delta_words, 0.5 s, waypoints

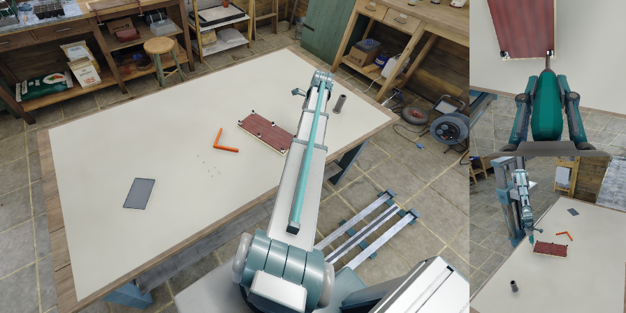R 328 752 783, -5 100 3, 68 1 74, 28. Base. Camera 902, 0 79 61, 100 0 0

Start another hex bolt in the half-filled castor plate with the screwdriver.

R right 1 down 2 near 8 tipaway 4 tipleft 1 close 28
